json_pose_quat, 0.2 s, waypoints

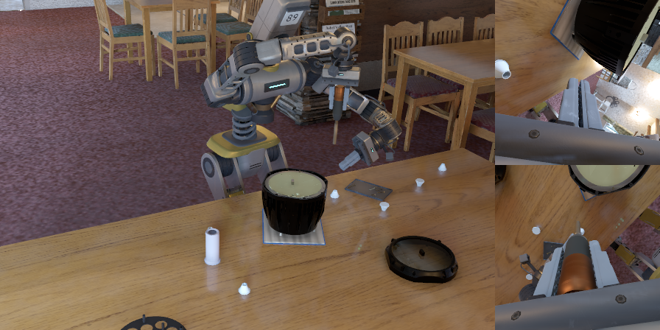R 443 -32 383, 0 0 -100, -78 -63 0, 31. L 421 48 142, -20 -83 -52, -4 -53 85, 2. Base. Camera 1605 -1303 991, -71 56 -44, 61 79 2
{"right": {"position": [0.443, -0.032, 0.383], "rotation": [0.000, 0.903, -0.431, 0.000], "gripper": 0.031}, "left": {"position": [0.421, 0.048, 0.142], "rotation": [0.483, 0.870, -0.066, -0.081], "gripper": 0.002}, "base": [0.000, 0.000, 0.000]}

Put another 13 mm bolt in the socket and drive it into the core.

{"right": {"gripper": 0.000}, "left": {"position": [0.425, 0.036, 0.150], "rotation": [0.504, 0.850, 0.059, -0.145], "gripper": 0.000}}
